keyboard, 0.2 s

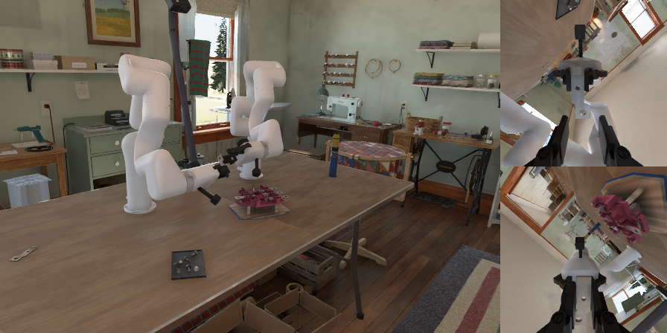R -91 380 1235, 69 0 73, -52 71 48, 19. L -65 337 1309, -70 -1 -71, 51 -71 -49, 40. Camera 1345, 1 28 96, 100 -3 0

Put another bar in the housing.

R> x10 L> a8 s8 k1 e1
